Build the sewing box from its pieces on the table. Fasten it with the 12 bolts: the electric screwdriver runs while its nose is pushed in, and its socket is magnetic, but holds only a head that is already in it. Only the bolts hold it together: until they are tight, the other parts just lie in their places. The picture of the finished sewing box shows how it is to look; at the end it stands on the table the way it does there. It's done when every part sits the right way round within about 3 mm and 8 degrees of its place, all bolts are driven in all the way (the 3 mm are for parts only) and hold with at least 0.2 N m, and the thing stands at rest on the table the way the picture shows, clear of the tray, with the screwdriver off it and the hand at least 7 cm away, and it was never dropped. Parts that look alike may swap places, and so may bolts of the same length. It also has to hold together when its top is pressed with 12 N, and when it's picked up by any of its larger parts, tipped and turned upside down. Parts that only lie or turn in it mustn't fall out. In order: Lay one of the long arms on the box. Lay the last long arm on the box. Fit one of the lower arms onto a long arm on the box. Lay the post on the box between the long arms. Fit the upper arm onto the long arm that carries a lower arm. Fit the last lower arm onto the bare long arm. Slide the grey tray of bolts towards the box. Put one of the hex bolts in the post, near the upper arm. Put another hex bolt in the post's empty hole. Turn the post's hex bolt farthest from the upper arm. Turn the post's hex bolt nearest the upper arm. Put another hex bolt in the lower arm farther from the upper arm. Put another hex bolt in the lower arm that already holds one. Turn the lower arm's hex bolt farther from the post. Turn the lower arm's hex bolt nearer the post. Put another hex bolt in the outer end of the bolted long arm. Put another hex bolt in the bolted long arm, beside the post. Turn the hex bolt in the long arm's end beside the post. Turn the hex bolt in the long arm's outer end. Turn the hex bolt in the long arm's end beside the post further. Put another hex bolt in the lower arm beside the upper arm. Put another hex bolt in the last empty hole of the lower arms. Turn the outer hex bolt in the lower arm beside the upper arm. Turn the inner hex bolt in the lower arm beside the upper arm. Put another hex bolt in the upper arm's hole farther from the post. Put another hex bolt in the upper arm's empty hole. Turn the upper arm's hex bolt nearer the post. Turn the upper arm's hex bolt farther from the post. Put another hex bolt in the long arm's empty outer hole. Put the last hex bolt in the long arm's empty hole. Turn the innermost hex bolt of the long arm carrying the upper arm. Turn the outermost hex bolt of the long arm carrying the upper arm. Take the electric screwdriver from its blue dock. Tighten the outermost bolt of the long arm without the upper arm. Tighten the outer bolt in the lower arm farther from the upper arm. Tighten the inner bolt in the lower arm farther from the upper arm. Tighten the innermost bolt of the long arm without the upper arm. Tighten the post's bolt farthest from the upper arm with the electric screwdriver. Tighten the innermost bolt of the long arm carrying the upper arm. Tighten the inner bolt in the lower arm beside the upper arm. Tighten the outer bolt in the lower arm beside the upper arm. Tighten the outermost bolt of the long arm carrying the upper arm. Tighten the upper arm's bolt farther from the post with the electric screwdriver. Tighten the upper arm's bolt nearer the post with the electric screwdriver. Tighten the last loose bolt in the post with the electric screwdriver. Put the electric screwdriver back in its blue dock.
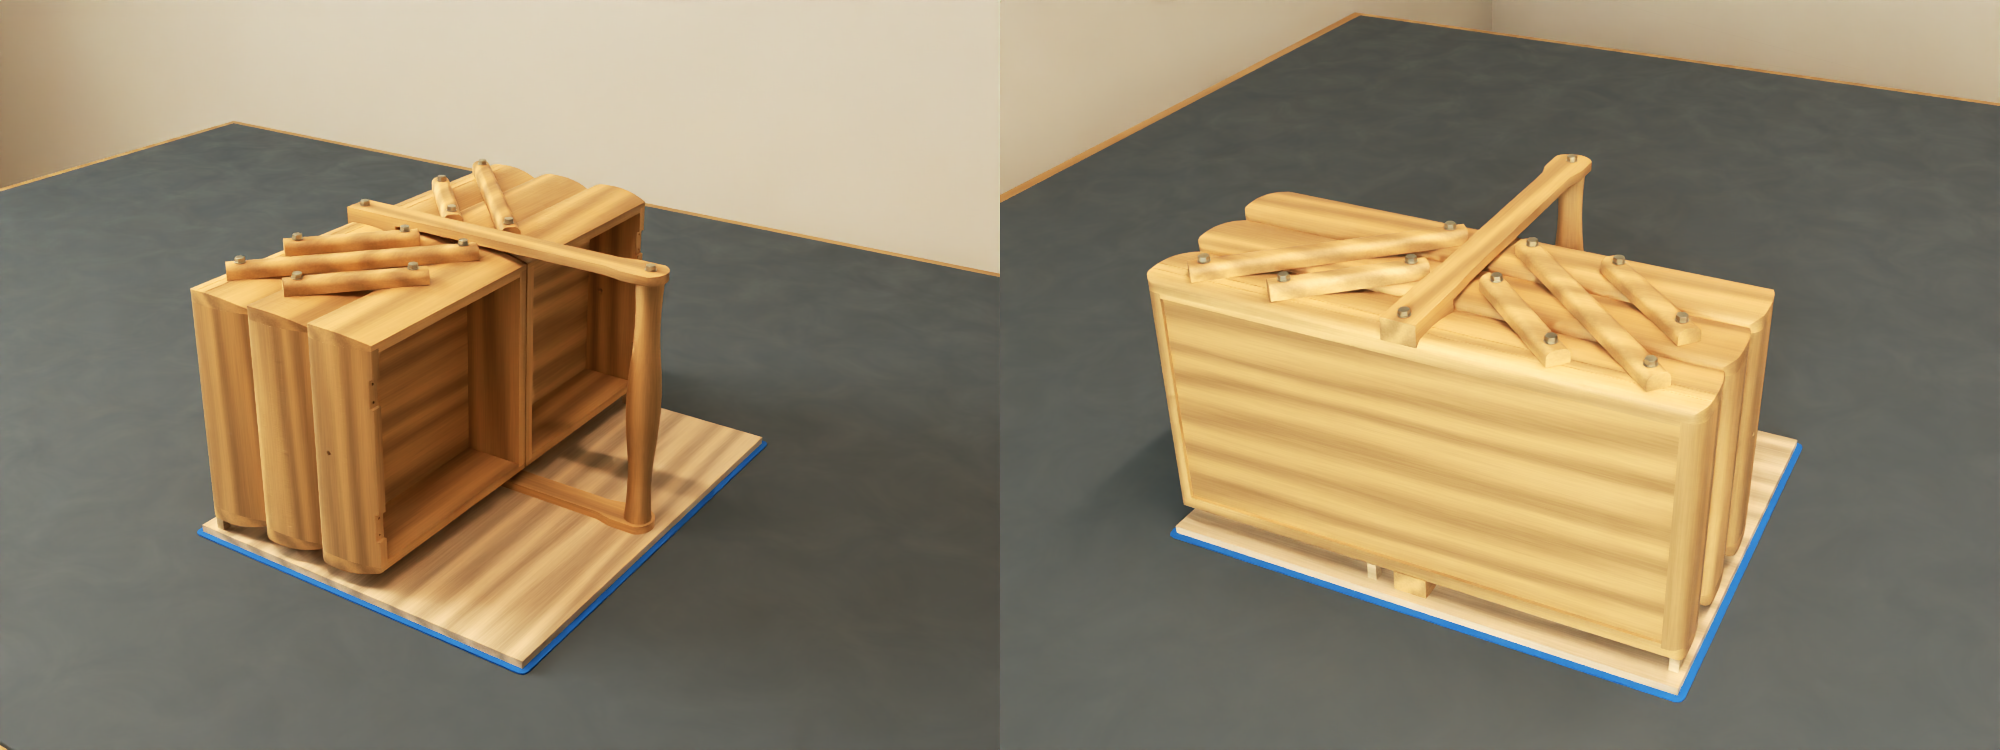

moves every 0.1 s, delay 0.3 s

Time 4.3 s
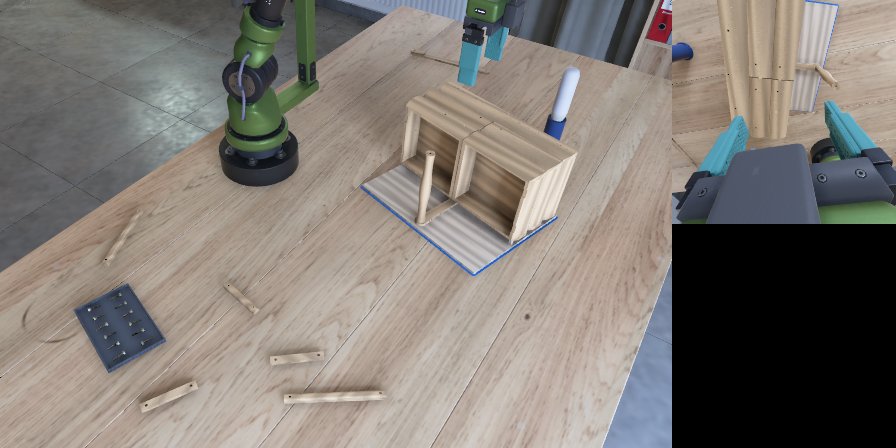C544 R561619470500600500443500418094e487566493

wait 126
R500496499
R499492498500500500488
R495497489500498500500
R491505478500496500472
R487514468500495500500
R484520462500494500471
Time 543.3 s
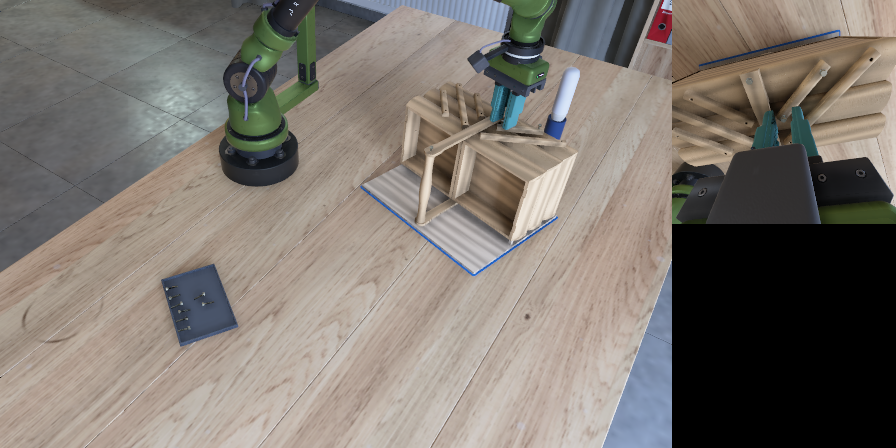C544 R577647473500600501567501426020e503575492

R500500500499446500500
R500499500500452500500
R500500500500472500500
R500500500500491500500
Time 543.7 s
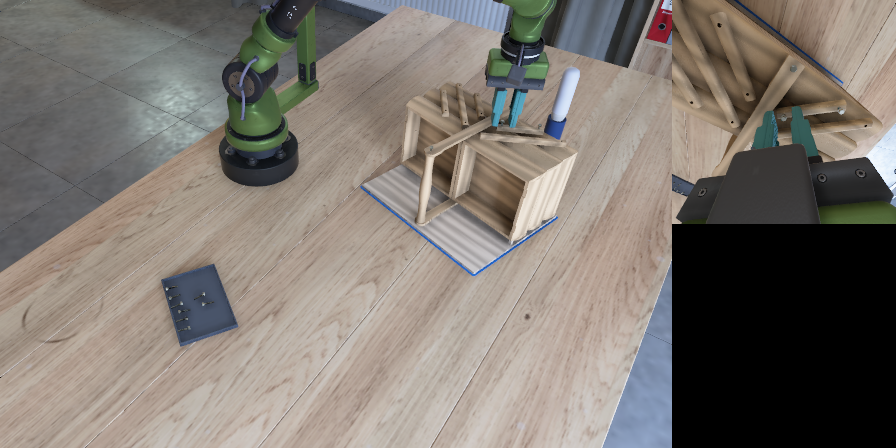C544 R577647472500600500600500498020e502575488

hold
hold
hold
hold
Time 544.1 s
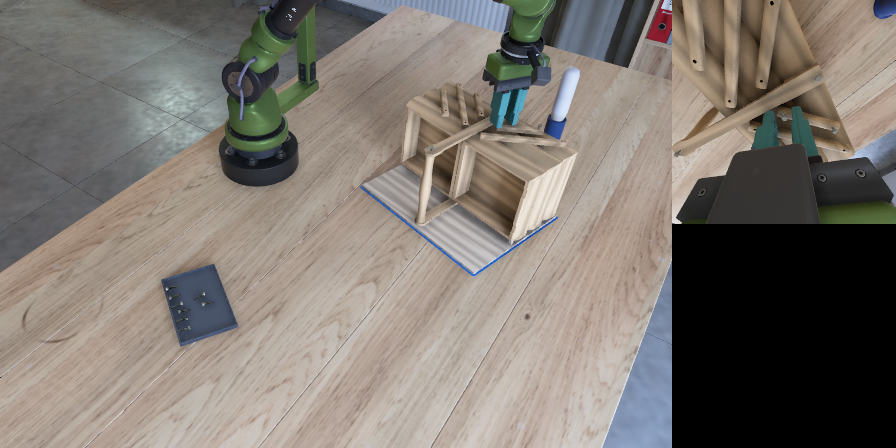C544 R577647472500600500595500532020e502575486

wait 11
R500500500500500500480
hold
R500500501
hold
hold
R500501501500513500500
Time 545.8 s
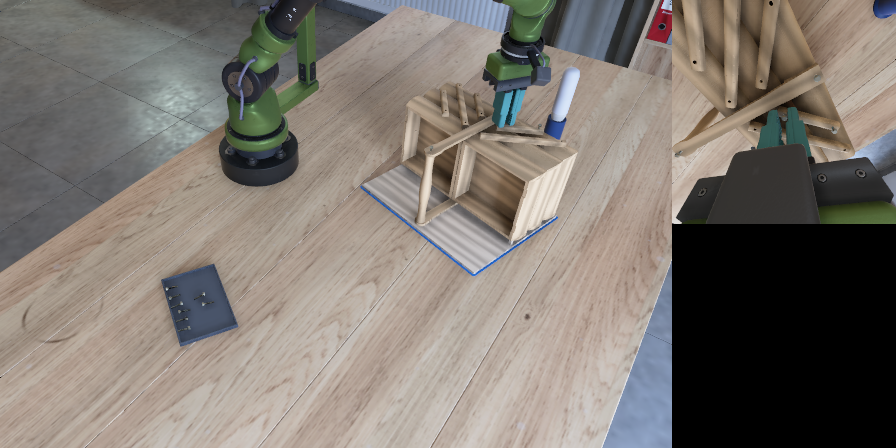C544 R577647472500600500595500532006e502575486

R500501501500534500500e502500508
R500502501501548500500
R501502501501552500500
R501502501500552500500
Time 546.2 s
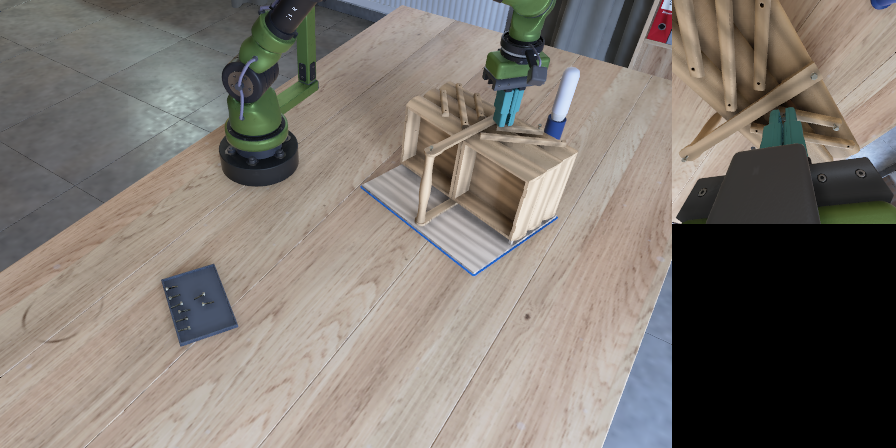C544 R577647472500600499598500518006e502575487

R501502501500552499500
R501502501501552499500
R501502501501552499500
R501502501500553500500
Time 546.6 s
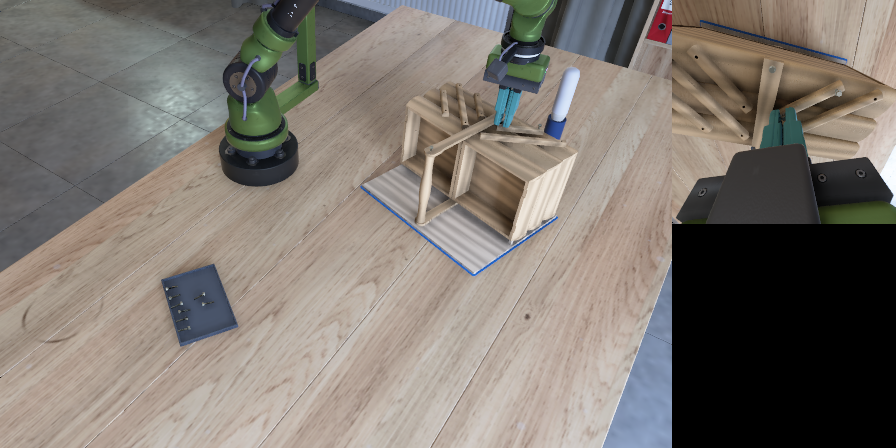C544 R577647472499600499584500446006e503575490

R501502501500553499500
R501502501500552499500
R501502501501552499500
R501502501501552499500e504502511
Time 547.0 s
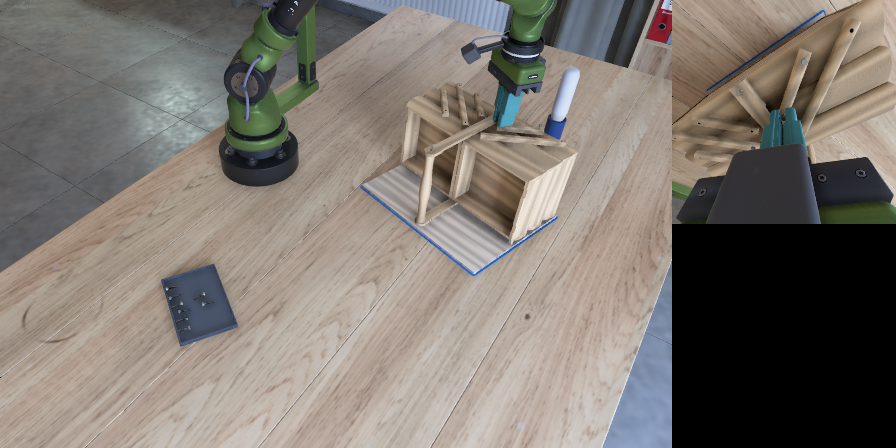C544 R577647472499600500522500402006e504575493

R501502500500553499500
R500502500500553500500
R500502500500552500500
R500502500500552500500
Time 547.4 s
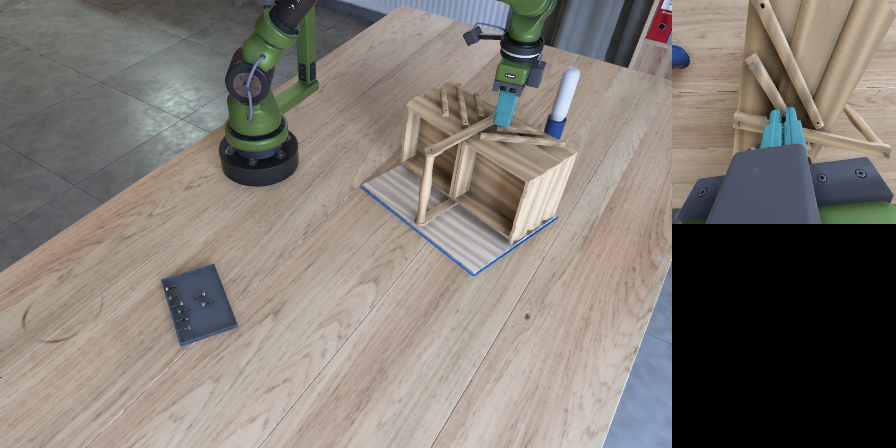C544 R577647473500600500448500414006e504575497

R500502500500553500500
R500502500500553500500
R500502500500553500500
R500502500500552500500
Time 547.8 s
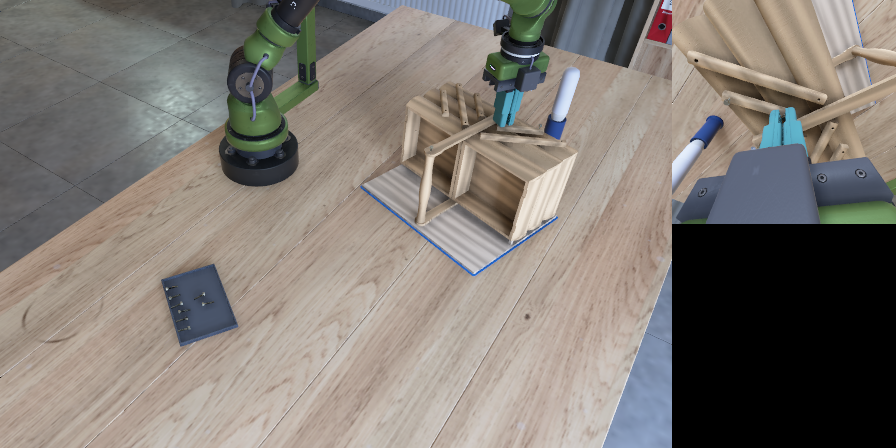C544 R577647473500600500403500475006e506576501

R499502500500552500500
R499502500501553500500e506506513
R499502500501553500500
R499502500500553500500
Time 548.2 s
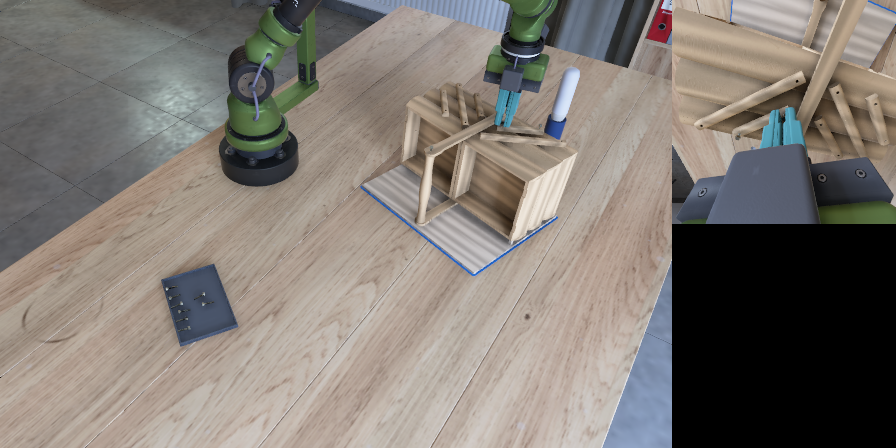C544 R577647473500600499413500549006e507578505

R499502500500553500500
R499502500500553500500
R499502501500552500514e504506508
R499502501500539500500
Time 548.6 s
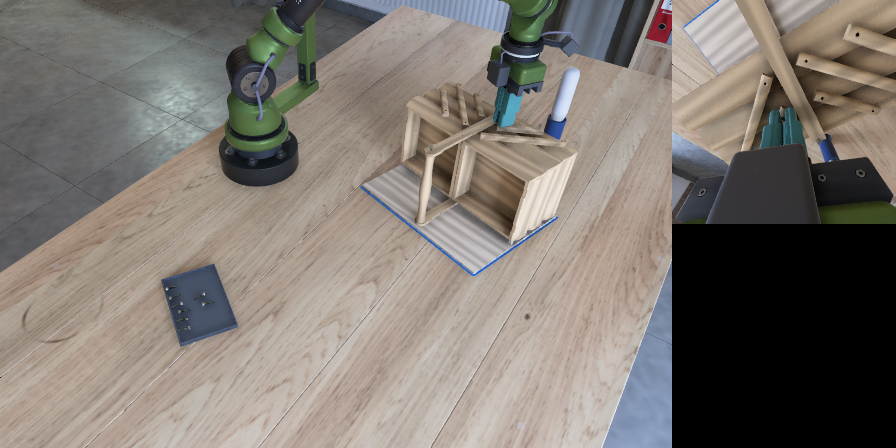C544 R577647473500600500472500596006e509580510

R499502501501519500500
hold
R500500499500500500500
R500500499500486500500
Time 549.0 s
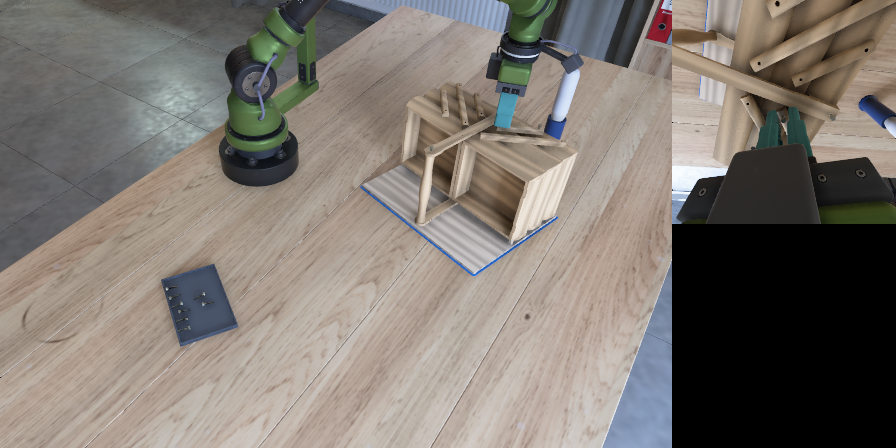C544 R577647473500600500535500594019e511582514

R500500499500465500500
R500499500499452500500
R501499501499448500500
R501500500500448501500
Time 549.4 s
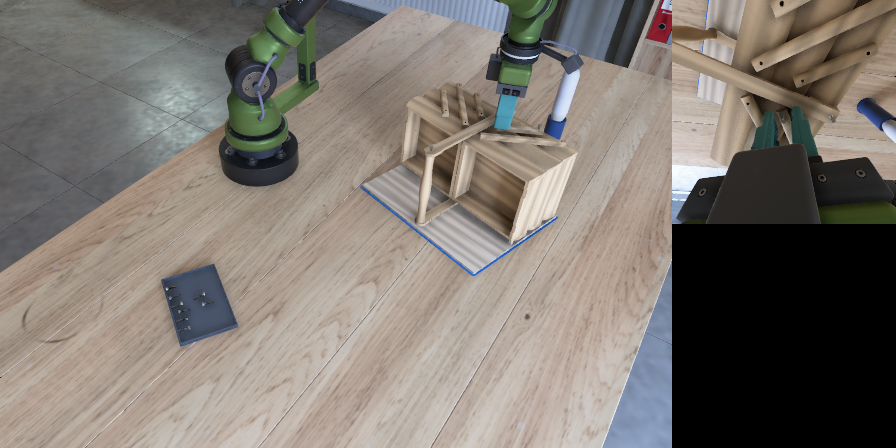C544 R577647473500600500522500598020e511582513

R500500499500448501500
R500500500500448500500
R500500500500448500500
R500500501500448500500
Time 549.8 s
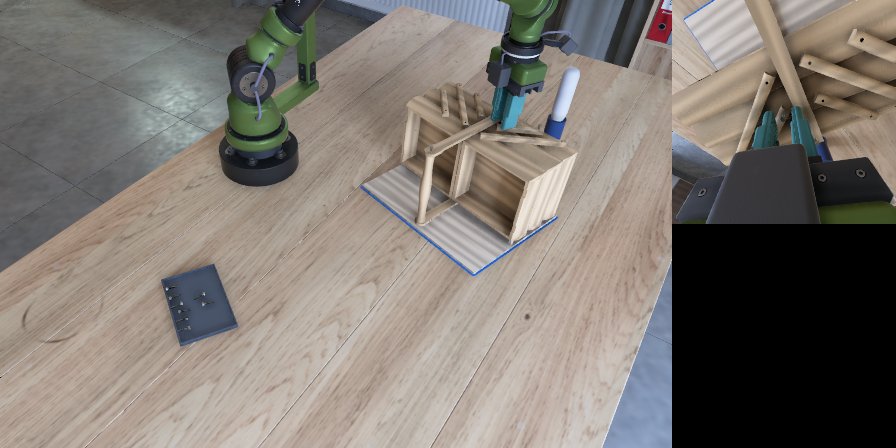C544 R577647473500600500449500586020e509579508

R500499500500448500500
R500500500500448500500
R500500500500448501500
R500500500500448501500
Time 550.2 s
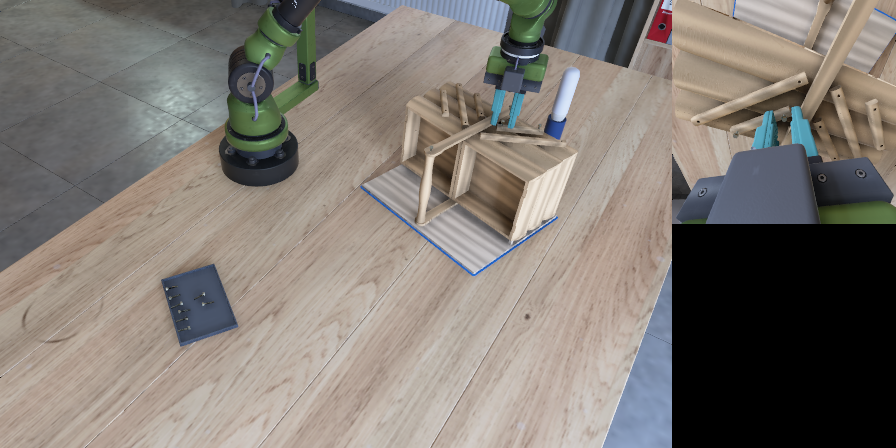C544 R577647473500600500403500526020e507577503

R500500500500448500500
R499500500500448500500
R499500500500448500500
R500500500500448500500
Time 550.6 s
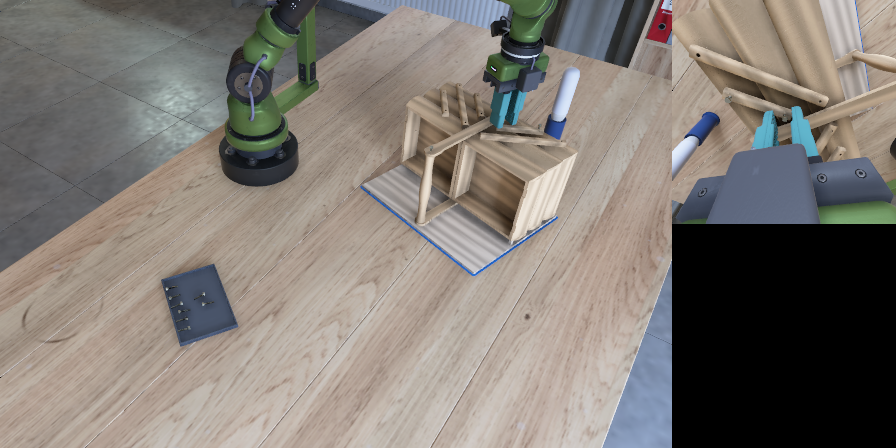C544 R577647473500600500413500451020e505576499

R500500500500448500500
R500500500500447501500
R500500500500447501500
R501500500500448500500
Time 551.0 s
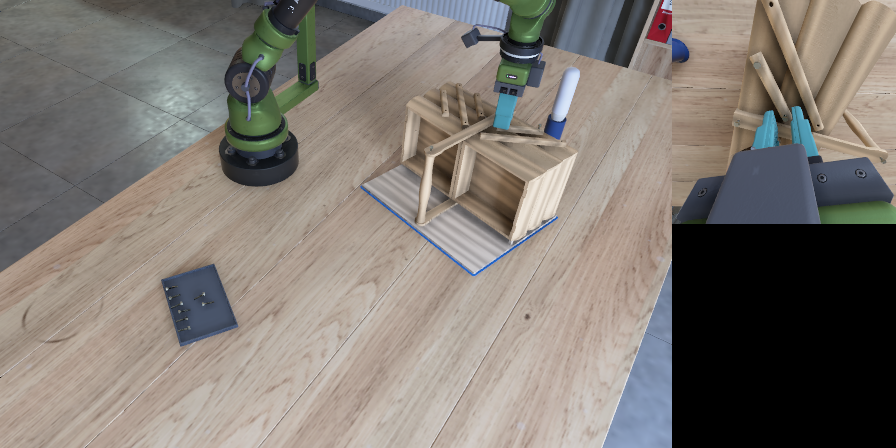C544 R577647473500600500471500404020e504575495

R501500499500448500500
R500500499500448500500
R500500500500448500500
R500500500500448500500e498499497
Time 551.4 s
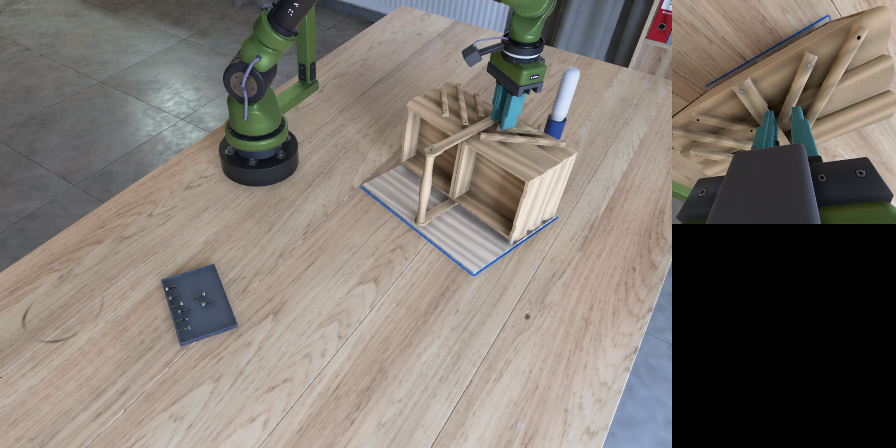C544 R577647473500600500547500412020e503575491

R500500500500448500500
R500500500500448500500
R499500500500448500500
R499500500499461500500
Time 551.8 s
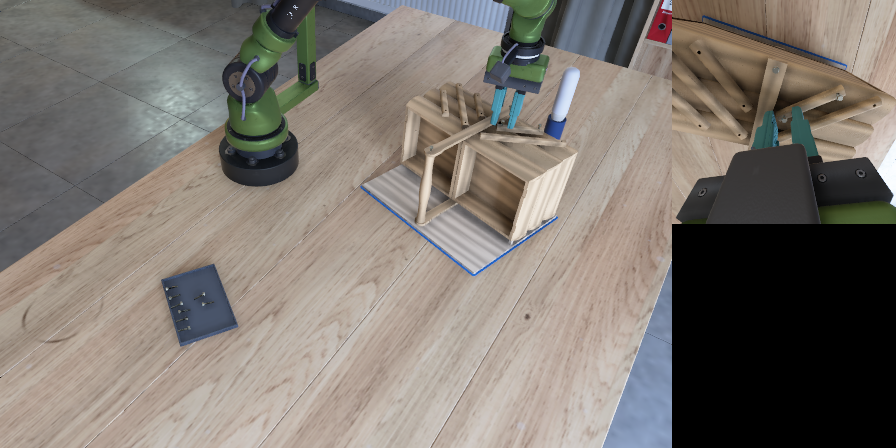C544 R577647473500600500595500469020e503575489

R500500500500482500500
hold
R500500500500500500500
hold
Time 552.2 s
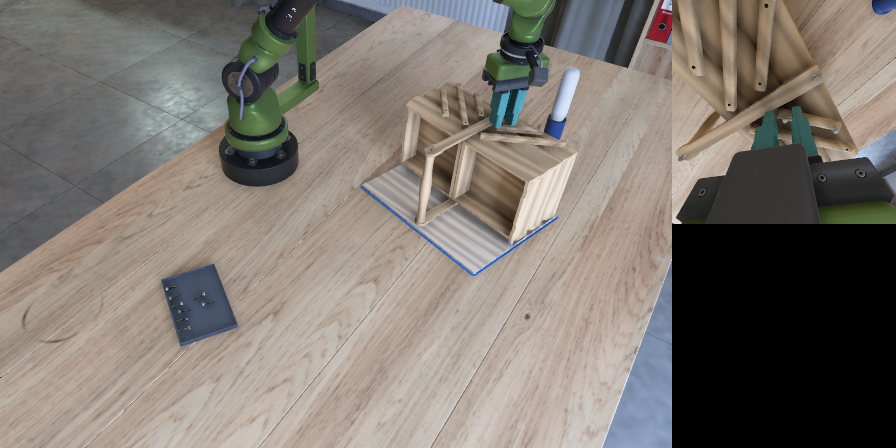C544 R577647473500600500595500531020e502575486

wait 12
R500500500501500500500
R500500500503500501500
R500500499504500501500
hold
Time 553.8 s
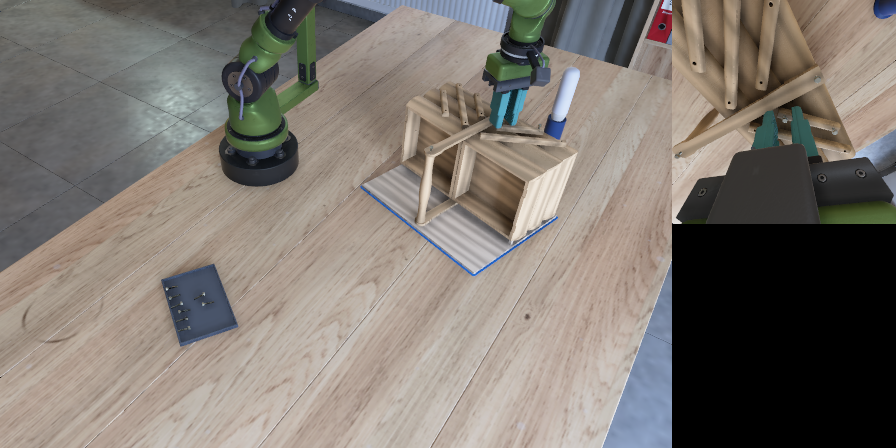C544 R577647473500600500595500532020e502575486

hold
hold
R500500500500500500480
hold
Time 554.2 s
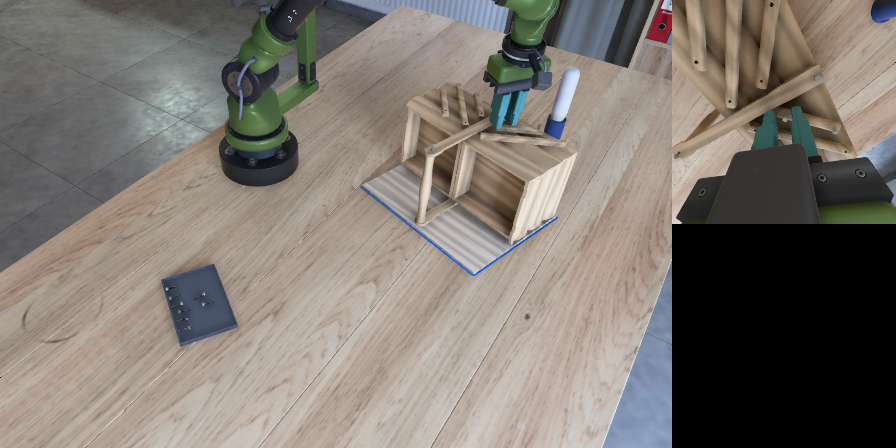C544 R577647472499600504595500532020e502576485

hold
hold
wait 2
R500501500499500500500
R500501501497500499500
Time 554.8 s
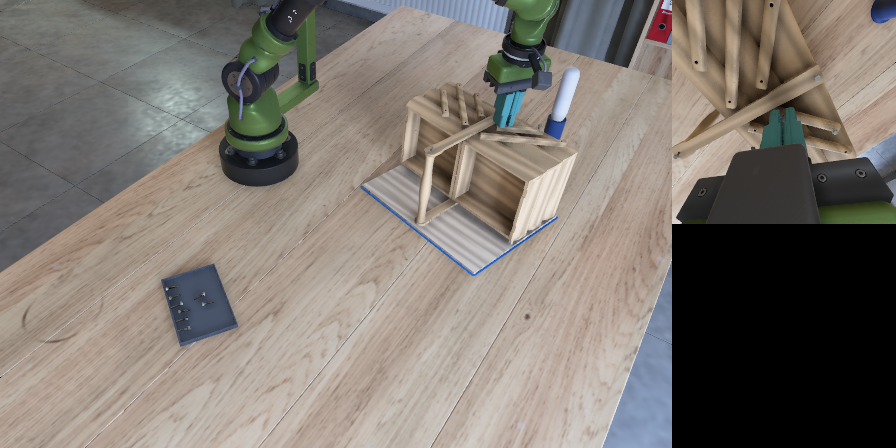C544 R577647472499600504595500532006e502576485

R500502501496512499500
R500502500498533500500
R500502500500549500500
R500502500500555500500
R500502500500556500500
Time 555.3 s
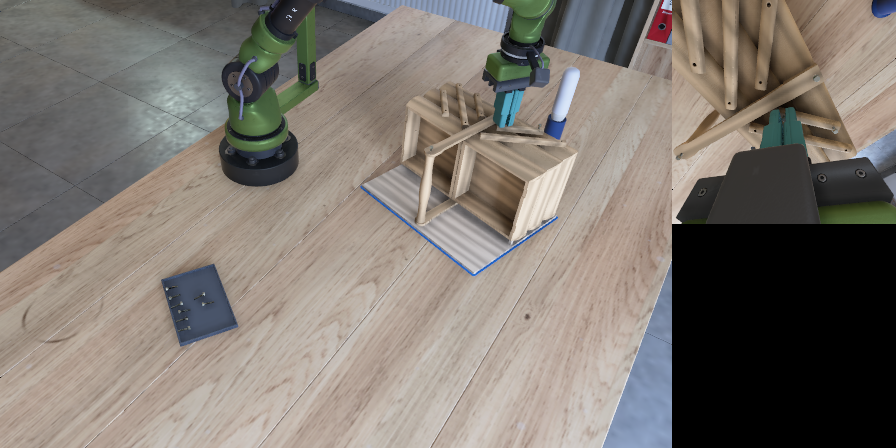C544 R577647473500600500597500526006e502575486

R500502500500556500500
R500502500500556500500
R500502500500556500500
R500502500500556500500
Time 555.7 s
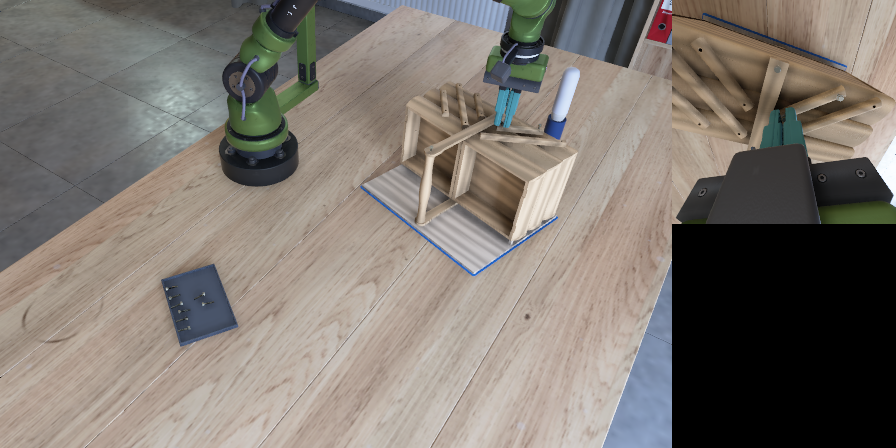C544 R577647473500600500588500452006e502575489

R500502500500556500500
R500502500501556500500
R500501500501556500500
R500501500500556500500
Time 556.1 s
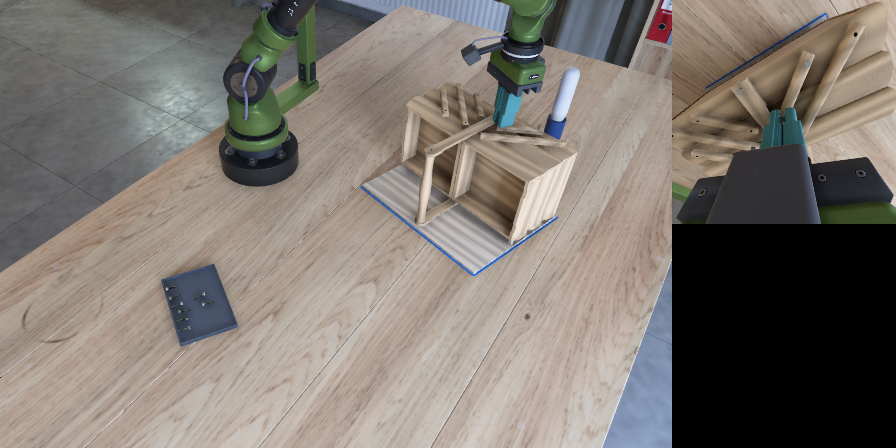C544 R577647473500600500526500403006e503575492

R500500500500556500500
R500500500500555500500e503502513
R500500500500555500500
R500500500500555500500
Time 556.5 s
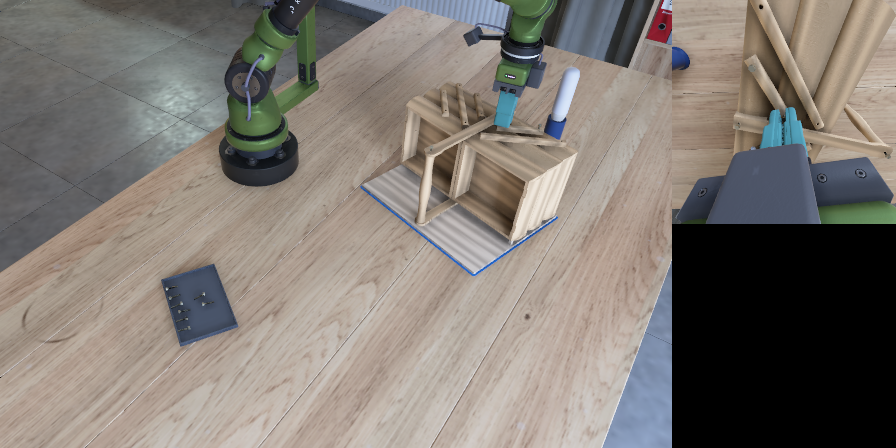C544 R577647473500600500447500415006e504575496

R500499500500555500500
R500499500500543500500
R500499500500521500500
hold
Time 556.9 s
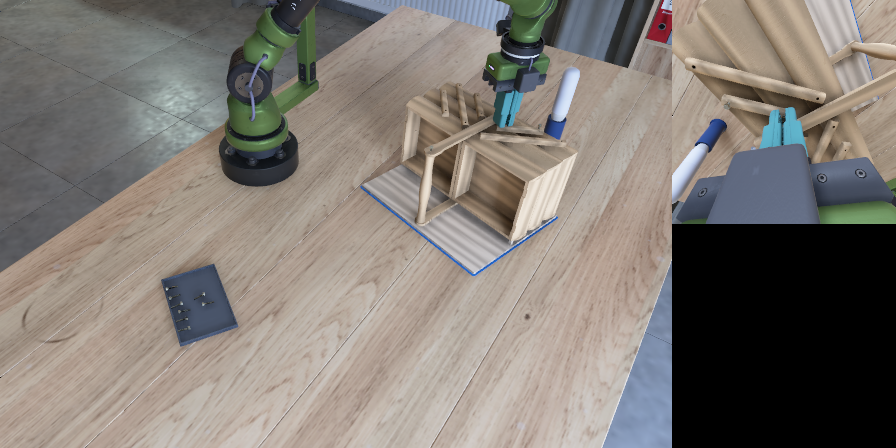C544 R577647473500600500402500481006e506576500

hold
R500499500500500500500
hold
hold
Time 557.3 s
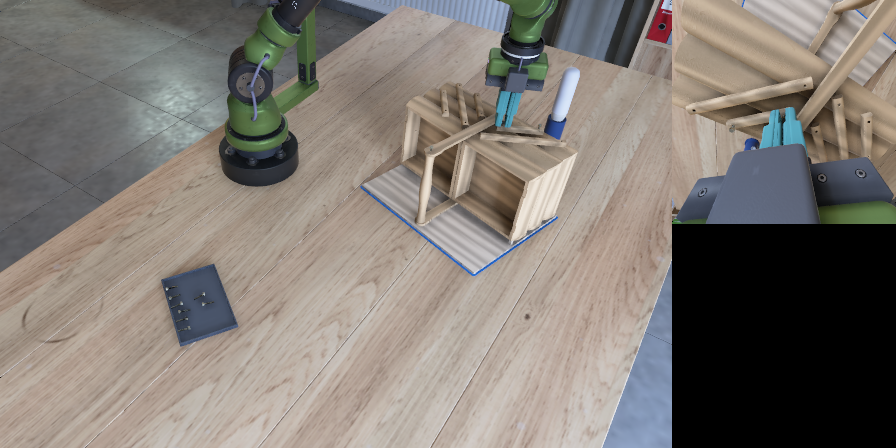C544 R577647473500600500402500520006e506577502

hold
hold
hold
hold
hold
R500498501
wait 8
R500498500500500500514
hold
hold
hold
R500500500
hold
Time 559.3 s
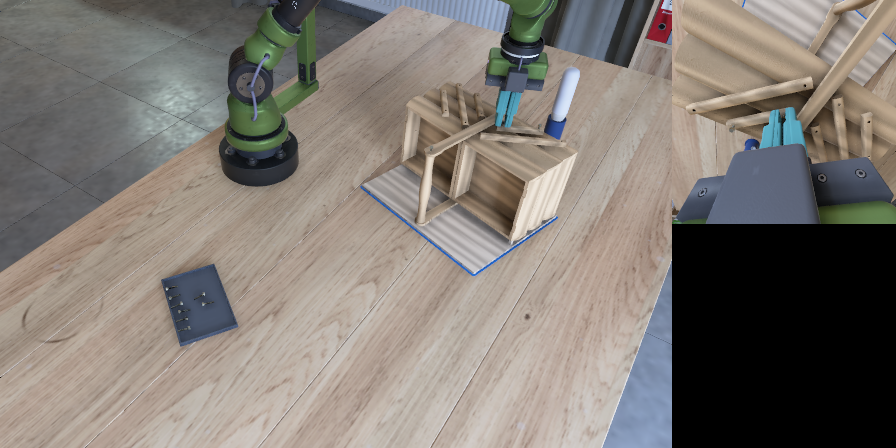C544 R577647473500600500402500519008e506577502

hold
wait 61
R500497500
R500492500
R498486496501501499500
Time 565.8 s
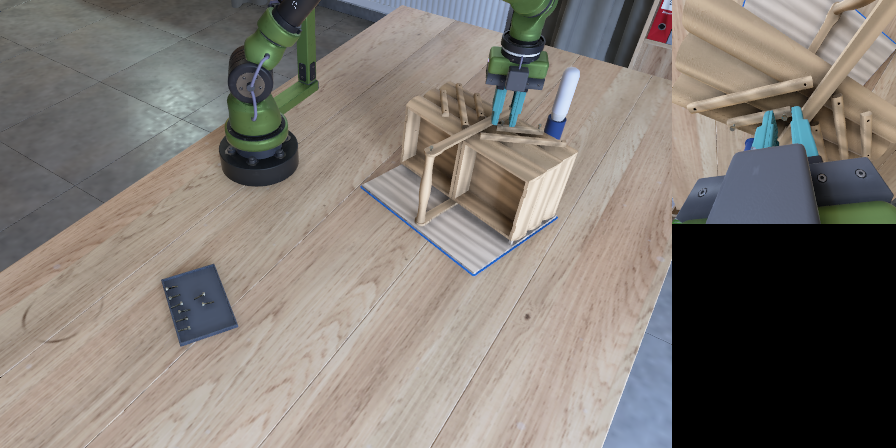C544 R577646473500600500402500519020e506577502

R495482490502502499506
R489486478504504499500
R483494466506506499510
R479500460507507498500
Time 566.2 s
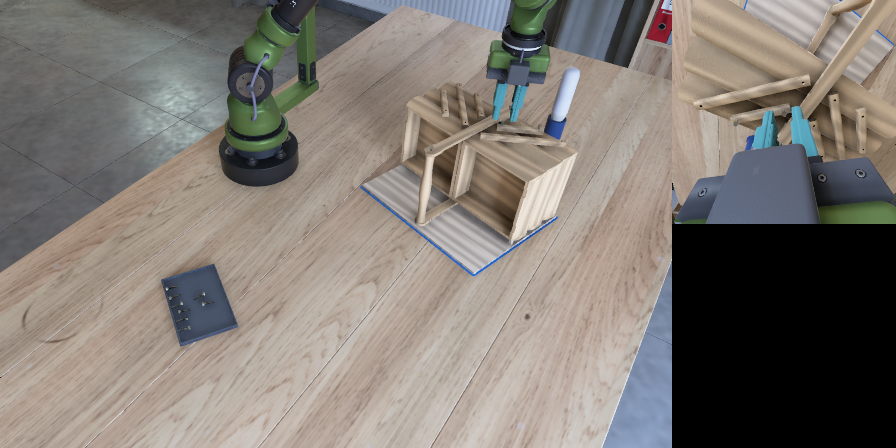C544 R577642472501600501402500520020e506576502

R478501459508507498500
R477503459508507498500
R476506459507508498504
R474508461507508497500
